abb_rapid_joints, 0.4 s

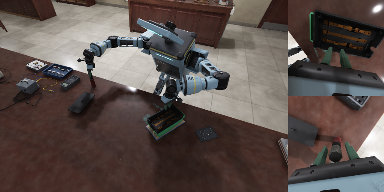R joints 115 63 -83 74 -101 85 -134, 588 -532 156, 17 -12 -98, -58 -82 0, 56. L joints 137 49 -109 107 -79 83 127, 494 253 172, -1 1 -100, 95 -32 -2, 26. Torso joints 380. Base. Camera 1166 532 1009, -56 -41 -72, -61 79 1
T_ROB_R: MoveAbsJ [115.5,63.1,-83.1,74.1,-101.2,85.1,-133.6], vmax, fine, tool0;
T_ROB_R: g_MoveTo 55.9;
T_ROB_L: MoveAbsJ [137.2,49.0,-108.6,107.0,-79.4,83.0,126.6], vmax, fine, tool0;
T_ROB_L: g_MoveTo 25.7;
Set_torso [380.1];
Set_base [0.0,0.0,0.0];

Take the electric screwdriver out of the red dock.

T_ROB_R: MoveAbsJ [113.7,63.1,-83.4,74.0,-101.5,83.1,-133.5], vmax, fine, tool0;
T_ROB_L: MoveAbsJ [137.1,49.0,-108.6,106.9,-79.5,83.0,126.6], vmax, fine, tool0;
